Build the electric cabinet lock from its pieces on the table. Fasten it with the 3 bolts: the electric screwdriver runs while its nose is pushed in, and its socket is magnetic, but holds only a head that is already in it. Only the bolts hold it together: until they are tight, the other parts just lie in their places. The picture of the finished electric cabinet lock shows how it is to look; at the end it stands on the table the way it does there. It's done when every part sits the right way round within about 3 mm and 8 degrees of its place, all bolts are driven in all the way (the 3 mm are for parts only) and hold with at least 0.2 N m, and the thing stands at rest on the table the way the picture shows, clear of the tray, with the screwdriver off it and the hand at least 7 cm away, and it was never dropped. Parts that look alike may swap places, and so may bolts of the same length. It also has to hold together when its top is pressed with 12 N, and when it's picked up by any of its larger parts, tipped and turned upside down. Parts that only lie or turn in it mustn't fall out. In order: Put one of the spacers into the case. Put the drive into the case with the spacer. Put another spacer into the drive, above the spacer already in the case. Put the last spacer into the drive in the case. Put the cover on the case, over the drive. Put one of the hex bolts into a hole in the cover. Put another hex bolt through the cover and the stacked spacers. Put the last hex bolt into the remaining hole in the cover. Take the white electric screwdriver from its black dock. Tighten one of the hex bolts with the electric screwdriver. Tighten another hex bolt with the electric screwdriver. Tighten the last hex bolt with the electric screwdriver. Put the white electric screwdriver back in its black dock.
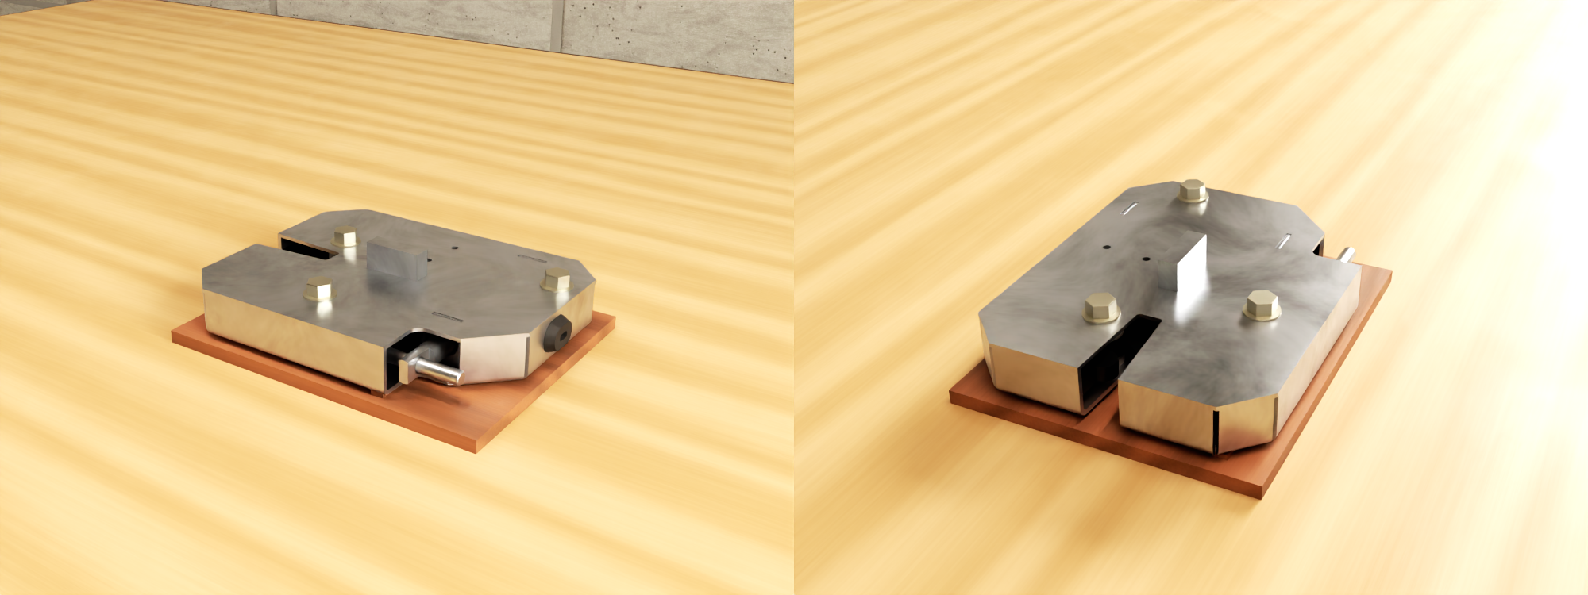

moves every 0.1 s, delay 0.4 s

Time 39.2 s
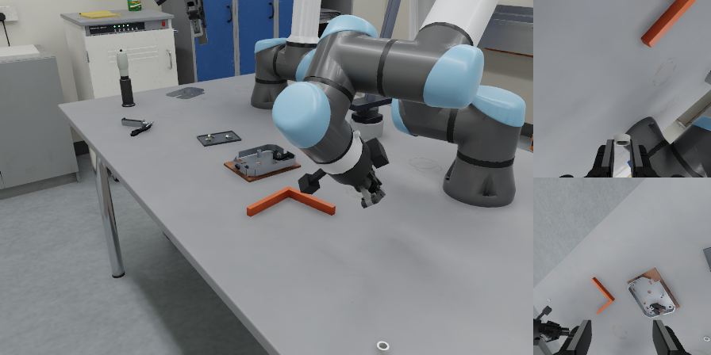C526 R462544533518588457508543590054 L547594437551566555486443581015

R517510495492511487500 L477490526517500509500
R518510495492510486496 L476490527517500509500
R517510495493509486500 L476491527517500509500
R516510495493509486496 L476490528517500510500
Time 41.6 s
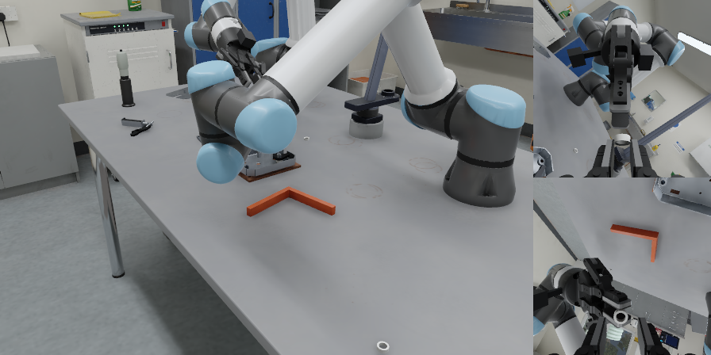C526 R492566511534547419576537553031 L496571499522489597554419478015

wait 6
R500501498500500500494
R502503493
R504504490
R503503492
R502502494
R502502494
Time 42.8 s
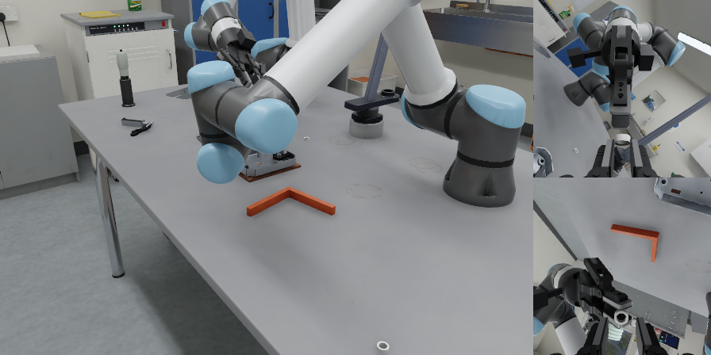C526 R492566510534547419576537553024 L496571499522489597554419478015

R502503495
hold
hold
hold
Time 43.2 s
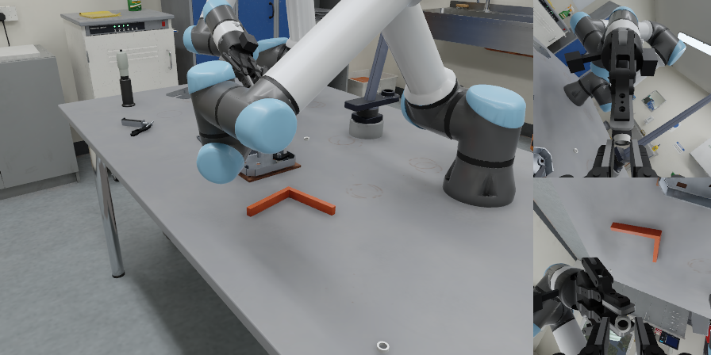C526 R493568506534547419576537553024 L496571499522489597554419478015

R500499500500500500482
hold
hold
L500500500500500500500
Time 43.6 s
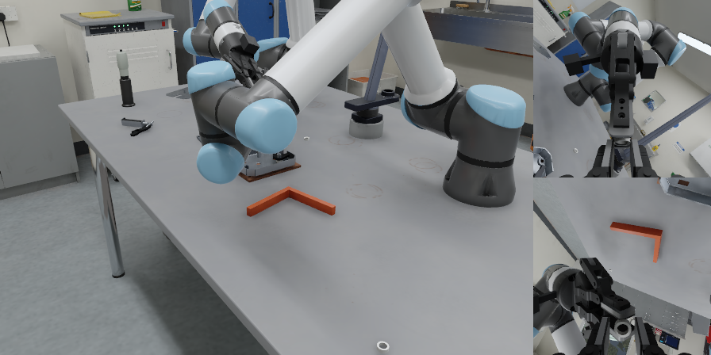C526 R494568505534547419576537553025 L496571499522489597554419478015

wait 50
L500500500500500500514
L500500500500500500511
hold
hold
hold
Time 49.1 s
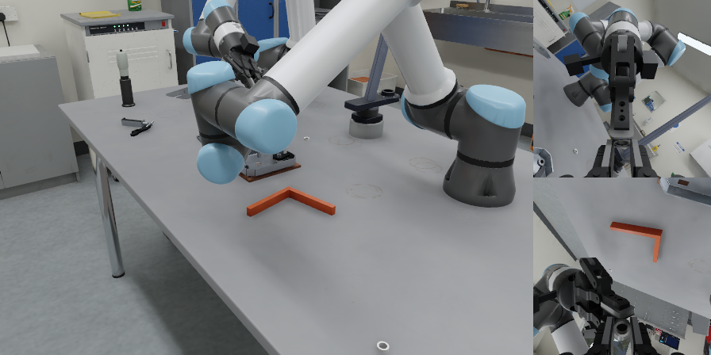C526 R494568505534547419576537553015 L496571499522488597554419478015

R498498505 L498501493
R494494514501500500500 L496503483
R494498518506501501500 L496505474498500501500
R497508517512502503500 L497506471494500501500
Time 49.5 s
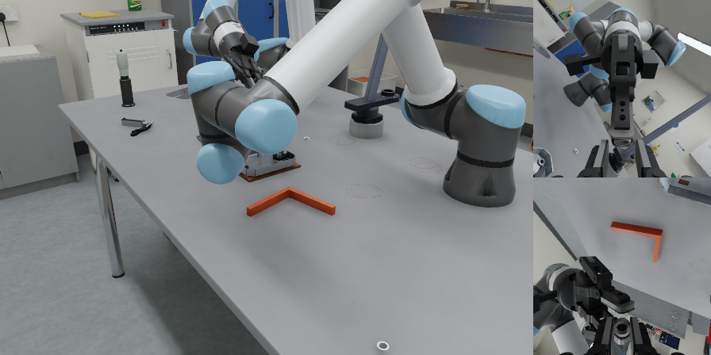C526 R494568505534547419576537553015 L496571499522488597554419478027

R500516515516502504500 L501506477489500502500
R503518514518502504500 L508505487485500504504
R503518513518503505500 L511504494482500505500
R502518512518503505500 L512504496481500504500
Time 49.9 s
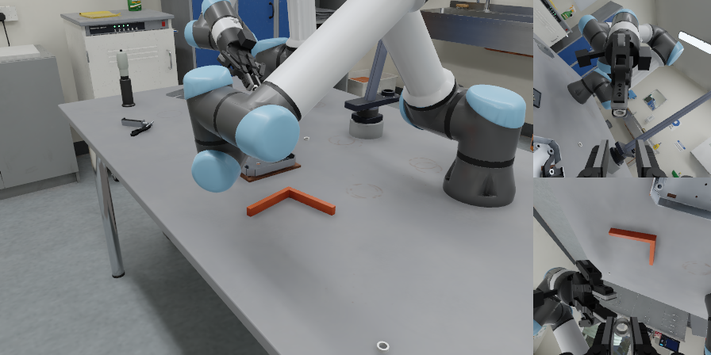C526 R492567511533552421577534554015 L494573491522491597555419480027

R502518512518503505500 L512504497481500504500
R502519512518503505500 L512504497481500504500
R502519512517503506500 L512504497481500504500
R502518512517503506500 L511504496481500505500
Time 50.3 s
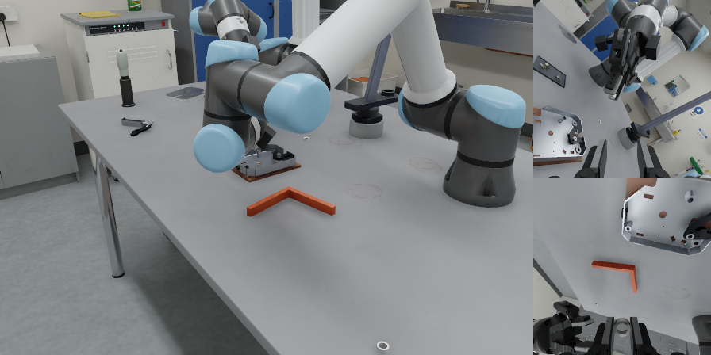C526 R493576517527572436577524559015 L497575485522514597559420498031

R502518512517504506500 L511504496481500505503
R502518512517504506500 L512503496481500504500
R502519513517504506500 L512503496481500504496
R502518513516504506500 L512503495481500504500
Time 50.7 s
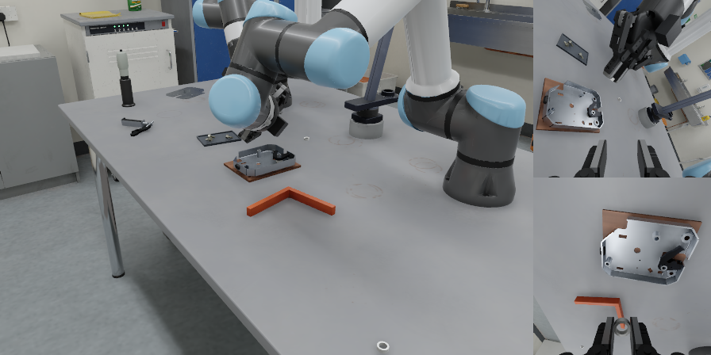C526 R494584522519588456578514561015 L503577484520541589564426520031

R502519512516504506500 L512504495481500504500
R502522511516503506500 L512503495481501504500
R502525509512503505500 L511503495481501504500
R502527506507502503500 L511504495481500505500
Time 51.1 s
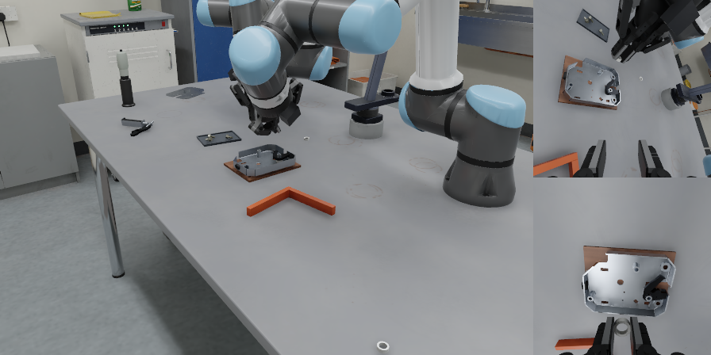C526 R495593528509597479581506559015 L508579482517565574569438539029

R501524502503501502500 L512504496481500505500
R500518501501500501500 L512503496481500504505
R500511501 L512503496481500504500
R500504500 L512504496482500504500
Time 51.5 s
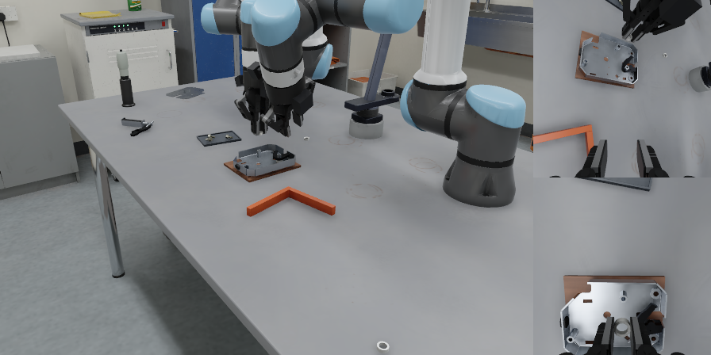C526 R495603532500600499584500555015 L513580479512584553572456553029

L511504496482500504500
L511504496482500504500
R500500500 L510502496485500503500
L507501497488500502500
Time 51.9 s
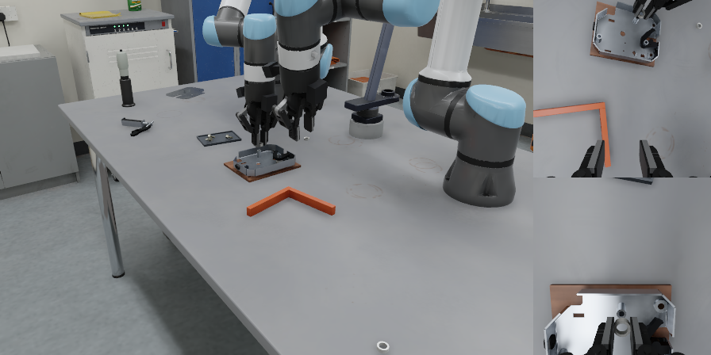C526 R495610533499600501584500555015 L518582477506596528574477563034

L504501499493501502503
hold
L500500500499500500494
hold
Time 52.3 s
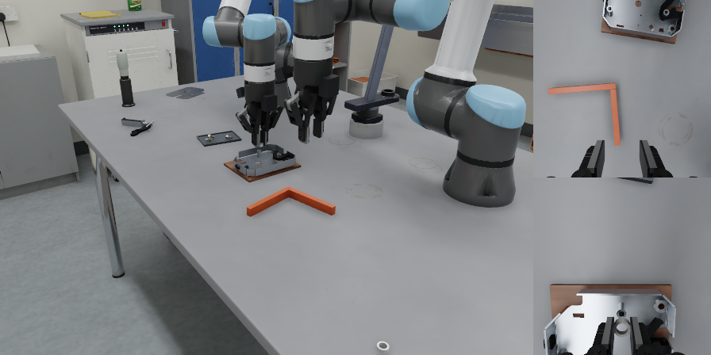C526 R495610533499600501584500555015 L523583475501600505575496566034

hold
hold
hold
hold
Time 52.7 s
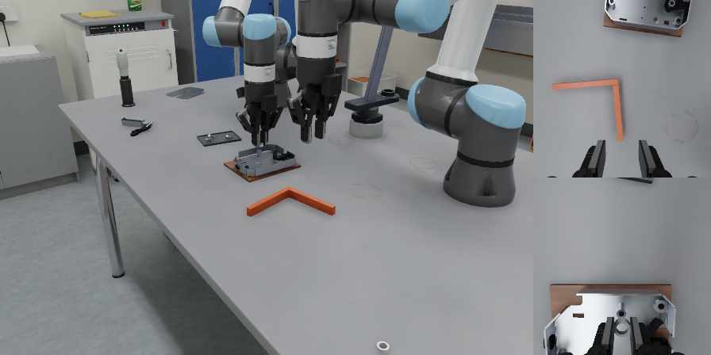C526 R495610533499600501584500555015 L523584475500600500575500566032

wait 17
R500501500
R499503500
R499505501
R499506501
R499504500
R499502500
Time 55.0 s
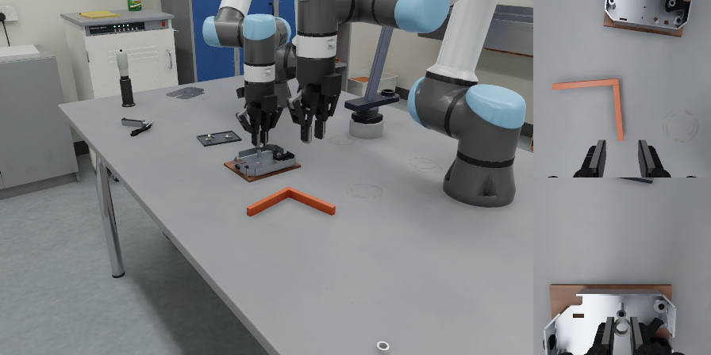C526 R495610533499600501584500555015 L523584475500600500575500566032

hold
hold
hold
hold
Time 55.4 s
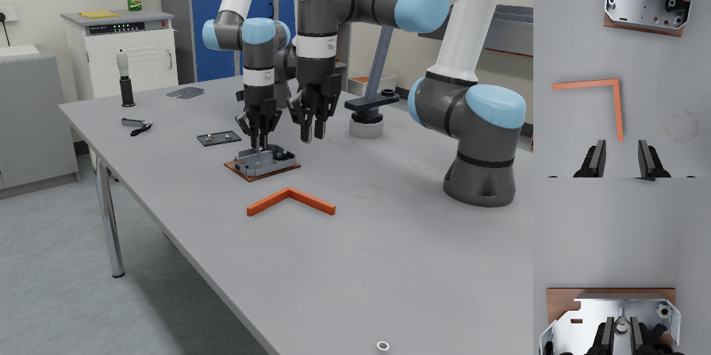C526 R495612533499600501584500555015 L523584475500600500575500566032

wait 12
R500501500
R500502500
R500502501
R500502501
R500502500
R500502500
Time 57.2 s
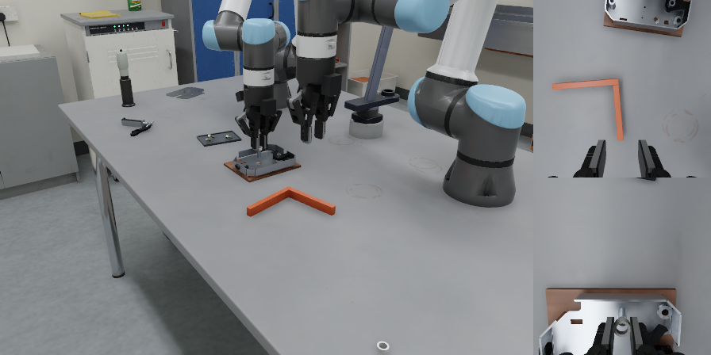C526 R495612533499600501584500555015 L523584475500600500575500566032

R500502500
R500504500
R500506500
R500508500
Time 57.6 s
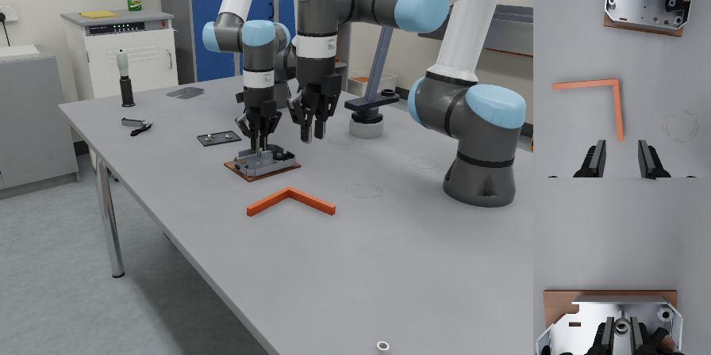C526 R495613533499600501584500555015 L523584475500600500575500566032

R500500500
hold
hold
hold
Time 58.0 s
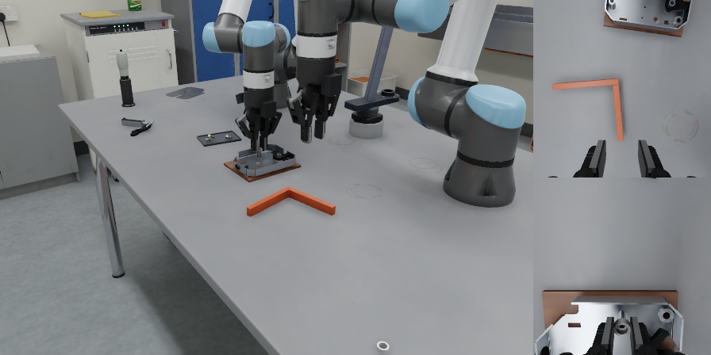C526 R495614533499600501584500555016 L523584475500600500575500566032

hold
hold
hold
hold
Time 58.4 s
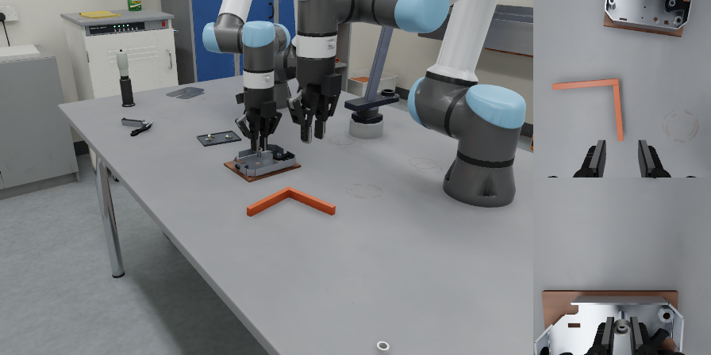C526 R495614533499600501584500555015 L523584475500600500575500566032

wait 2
R500501500
R500502500
R500503500
R500504500
R500506501
R499507501
R499508501
R499509500
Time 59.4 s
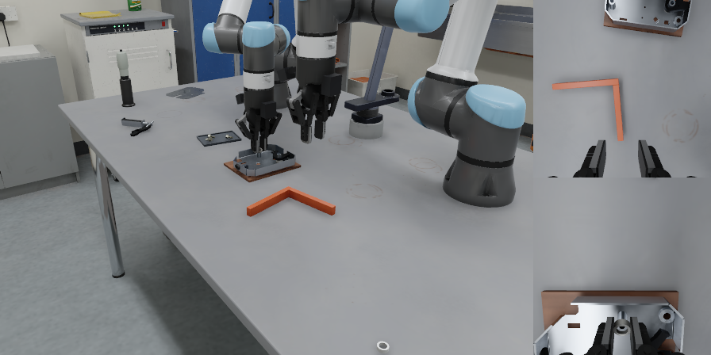C526 R495614533499600501584500555015 L523584475500600500575500566032

R499511500
R499511500
R499510500
R499509500
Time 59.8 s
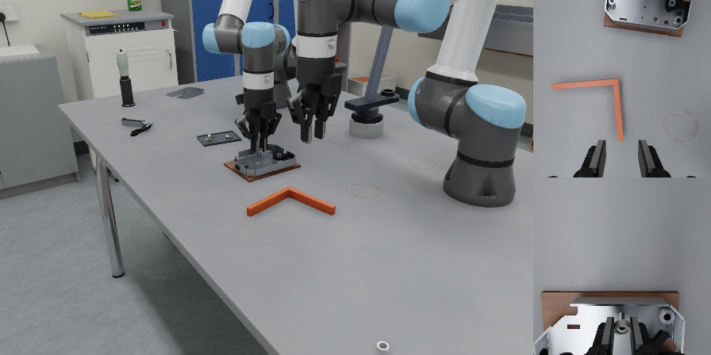C526 R495614533499600501584500555016 L523584475500600500575500566032

R499509501
hold
hold
hold
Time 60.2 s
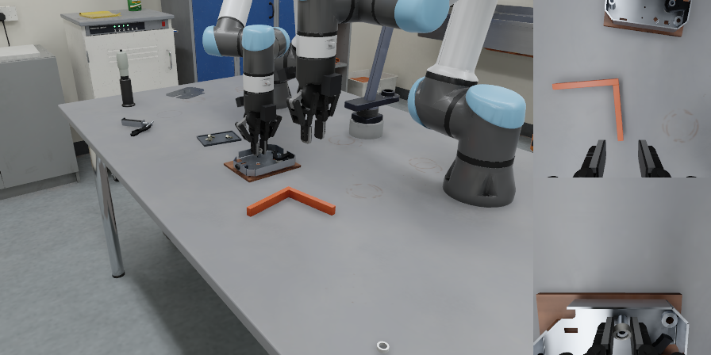C526 R495616533499600501584500555016 L523584475500600500575500566032

hold
hold
hold
hold
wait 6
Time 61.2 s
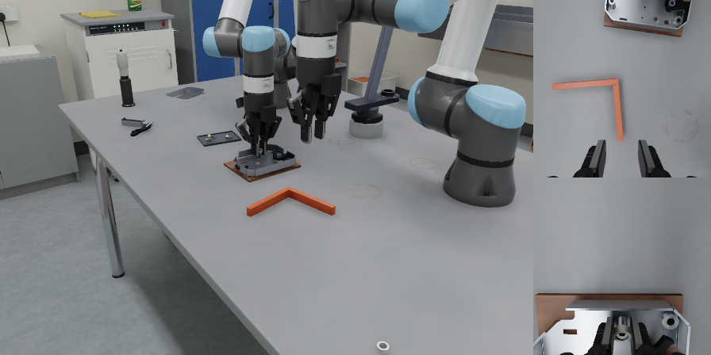C526 R495617533499600500584500555015 L523584475500600500575500566032

hold
hold
hold
hold
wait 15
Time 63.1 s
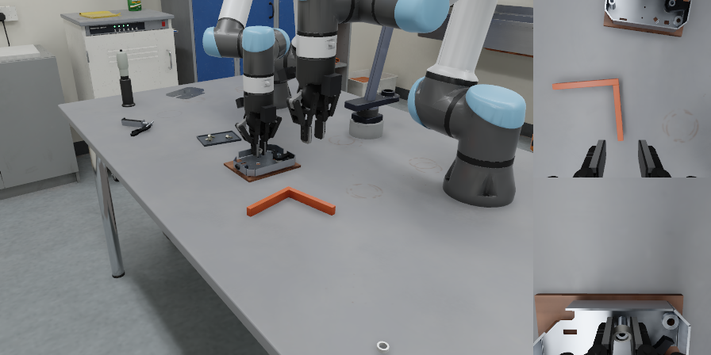C526 R495617533499600500584500555015 L523584475500600500575500566032

hold
hold
hold
hold
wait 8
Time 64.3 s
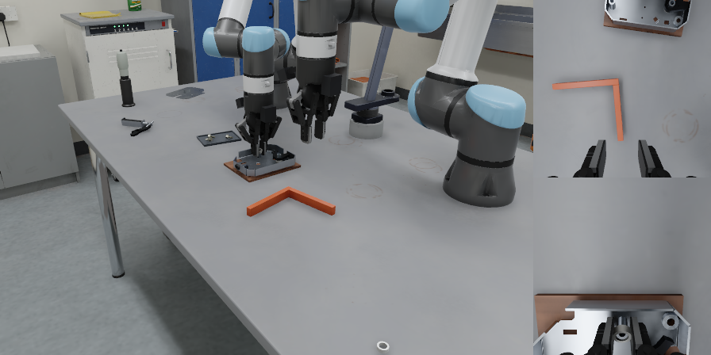C526 R495617533499600500584500555015 L523584475500600500575500566032

hold
hold
hold
hold
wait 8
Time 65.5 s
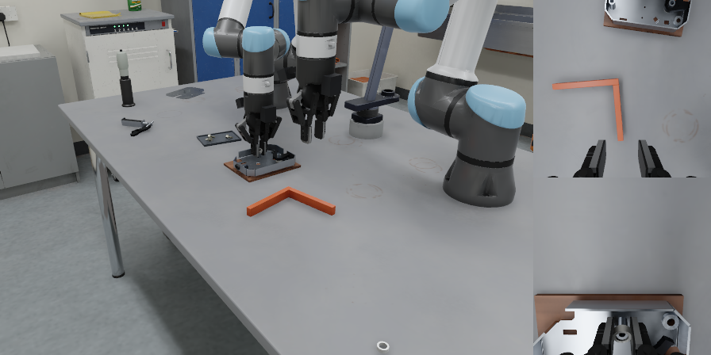C526 R495617533499600500584500555015 L523584475500600500575500566032

hold
hold
hold
hold
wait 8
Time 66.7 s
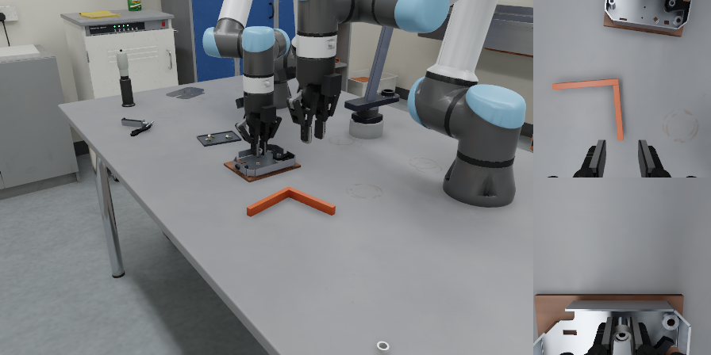C526 R495617533499600500584500555015 L523584475500600500575500566032

hold
hold
hold
hold
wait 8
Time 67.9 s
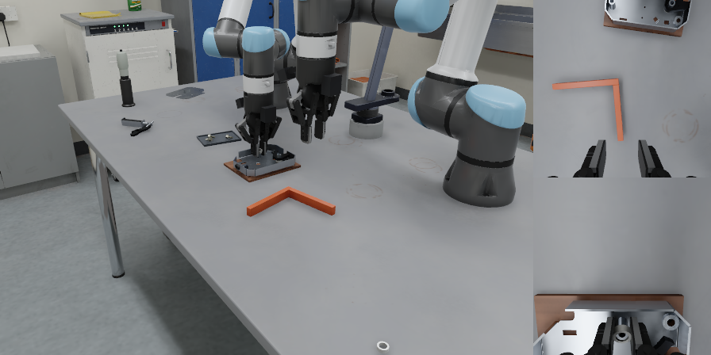C526 R495617533499600500584500555015 L523584475500600500575500566032

hold
R500504500
R500502500
R500501500
R500500500
R500499500
R500499500500500500514
R500499500500500500508
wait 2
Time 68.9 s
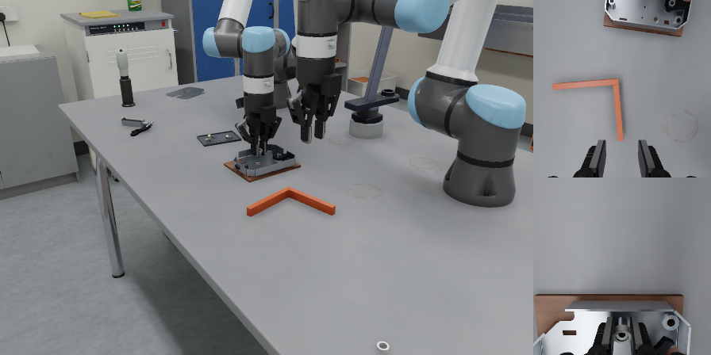C526 R495617533499600501584500555015 L523584475500600500575500566032

hold
hold
hold
hold
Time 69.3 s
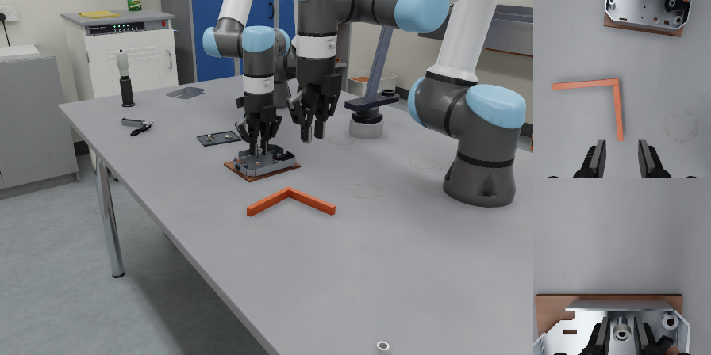C526 R495617533499600501584500555023 L523584475500600500575500566032

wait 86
R501500500503500502500
R501498500506500504500
R501497499508500505500
R501497498509500506500
R501497499510500507500
R500497499510500507500
R501497499509500506500
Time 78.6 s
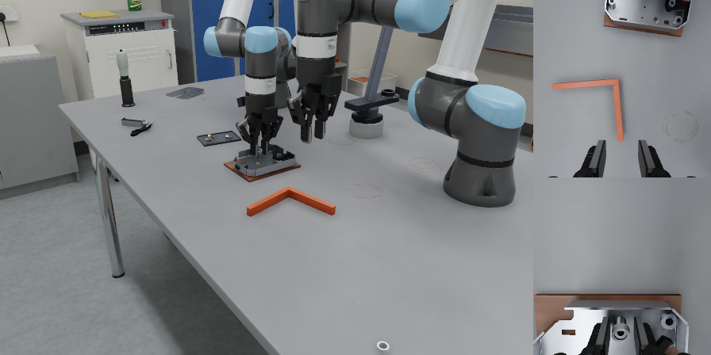C526 R495616533496600505584500555023 L523584475500600500575500566032

R501497500507500505500
R500497500505500503500
hold
hold
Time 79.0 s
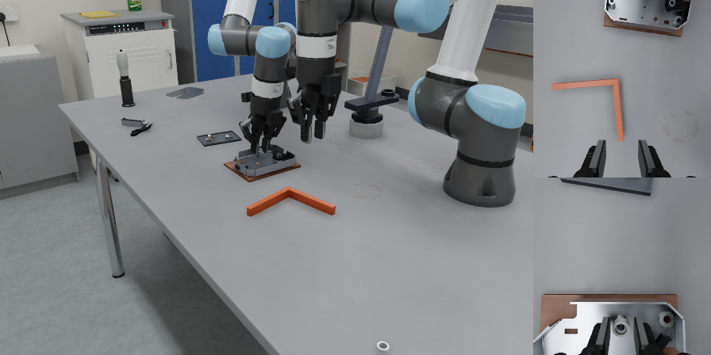C526 R495615533487597519584500555023 L523584475500600500575500566032

R501500500500500500483
hold
hold
hold
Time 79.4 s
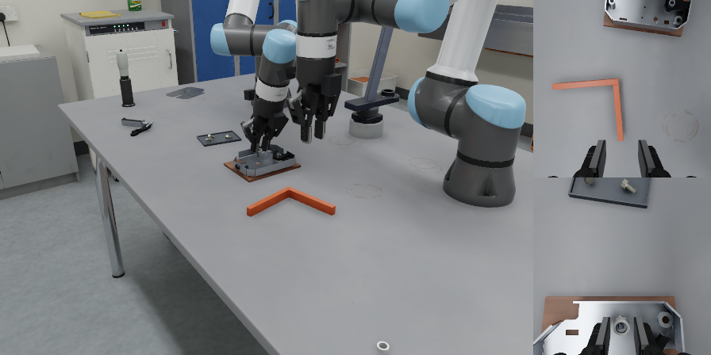C526 R495614533483595526584500555023 L523584475500600500575500566032

hold
hold
hold
hold
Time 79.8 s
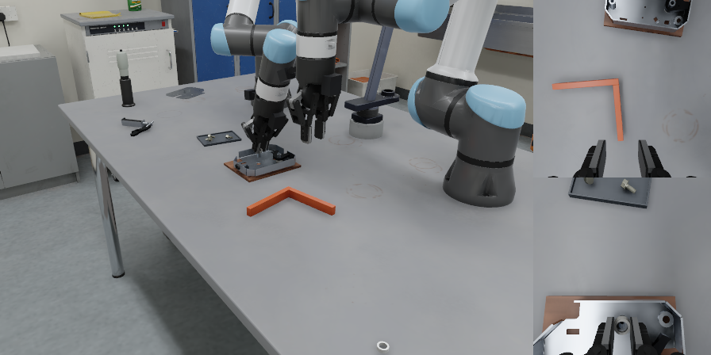C526 R496614532482595526584500555015 L523584475500600500575500566032

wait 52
R500501500499500499500
R499501500497500498500
R499500501495500497500
R499500501493500496500
R499500501493500495500
R499500501493500495500
R499500501493500495500
R499499501493500496500
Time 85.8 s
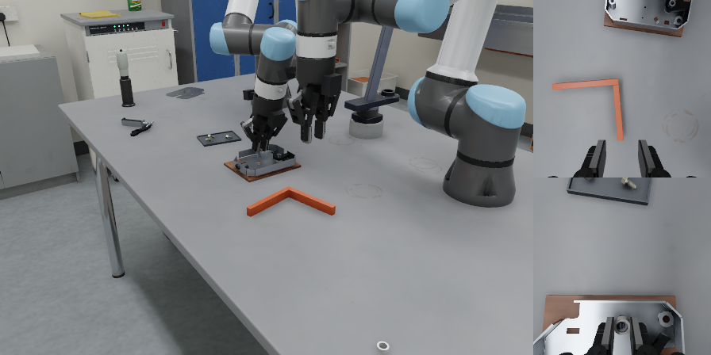C526 R495614533485596522584500555015 L523584475500600500575500566032

R499500501494500497500
R499501500496500497500
hold
R500502500
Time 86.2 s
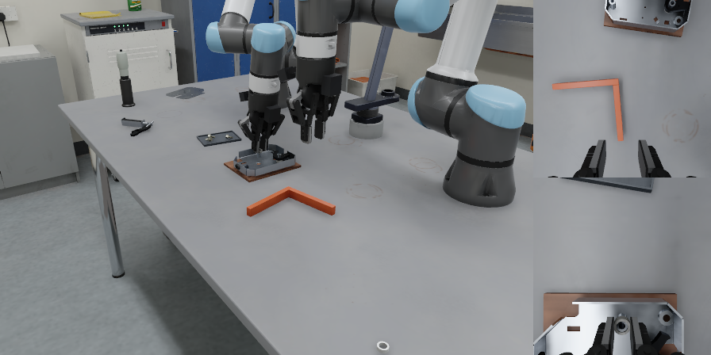C526 R495614533493599511584500555015 L523584475500600500575500566032

hold
hold
hold
hold
